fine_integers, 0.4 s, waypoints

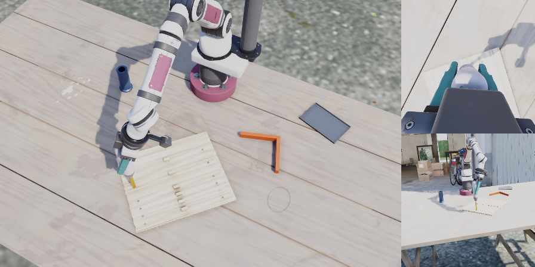R 493 -39 154, 14 -32 -94, -92 -40 0, 36. Camera 862 392 1091, -49 -25 -83, -46 89 0
49334,-3885,15446,24366,-16023,4328,3579

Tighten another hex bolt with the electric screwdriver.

49237,-3696,15243,24315,-15994,4433,2575
